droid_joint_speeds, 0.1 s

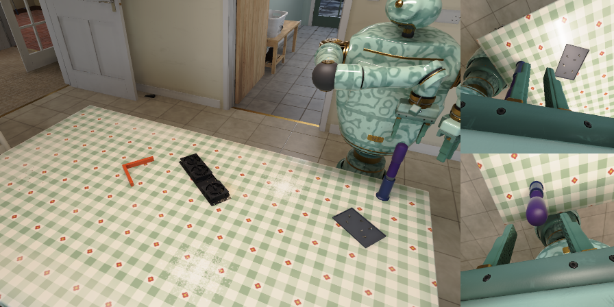R joints 103 -1 -84 106 135 -117 146, 325 74 268, 0 -1 -100, 1 -100 1, 64. L joints 96 41 -72 113 145 -134 -2, 438 170 294, 0 0 -100, 82 -57 0, 21. Torso joints 304. Base. Camera 1365 -88 821, -74 -34 -58, -42 91 1

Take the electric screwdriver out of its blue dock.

[-0.05, 0.03, 0.02, 0.05, -0.09, 0.03, -0.03, 0.42, 0.00, 0.00, 0.00, 0.00, 0.00, 0.00, 0.00, 0.81, -0.001, 0.000, 0.000, 0.00]
